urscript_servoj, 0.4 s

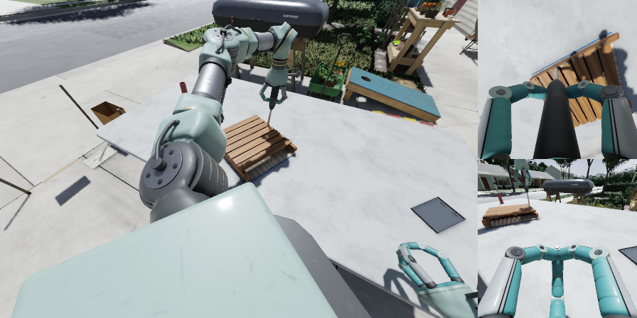R joints 29 40 -46 102 -76 35 -134, 502 -44 868, 34 93 -14, 79 -36 -50, 0, tips 0 -7 133, 7 4 133, -6 4 132. L joints 112 62 -123 55 -106 101 -122, 495 608 954, 2 1 -100, 19 -98 0, 28, tips 0 21 132, 19 -14 132, -19 -11 131. Torso joints 322. Base. Head 64 50. Camera 54 65 1352, 28 57 -77, 90 -44 0
servoj([0.5074, 0.6911, -0.7983, 1.7852, -1.3350, 0.6074, -2.3403]) # right
rq_move(255) # right
set_thumb([0.000, -0.007, 0.133]) # right
set_index([0.007, 0.004, 0.133]) # right
set_middle([-0.006, 0.004, 0.132]) # right
servoj([1.9589, 1.0893, -2.1463, 0.9627, -1.8481, 1.7699, -2.1215]) # left
rq_move(205) # left
set_thumb([0.000, 0.021, 0.132]) # left
set_index([0.019, -0.014, 0.132]) # left
set_middle([-0.019, -0.011, 0.131]) # left
set_torso([0.322])
set_base([0.000, 0.000, 0.0000])
set_head([1.1172, 0.8803])

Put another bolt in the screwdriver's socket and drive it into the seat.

servoj([0.5135, 0.6888, -0.8035, 1.7824, -1.3401, 0.6059, -2.3324]) # right
set_thumb([0.000, -0.002, 0.130]) # right
set_index([0.001, 0.001, 0.129]) # right
set_middle([-0.003, 0.002, 0.129]) # right
servoj([1.9090, 1.0903, -2.1366, 0.9455, -1.8209, 1.7346, -2.1237]) # left
rq_move(232) # left
set_thumb([0.000, 0.005, 0.121]) # left
set_index([-0.002, 0.001, 0.115]) # left
set_middle([0.003, 0.001, 0.115]) # left
set_base([0.000, 0.000, -0.0004])
set_head([1.1152, 0.8803])
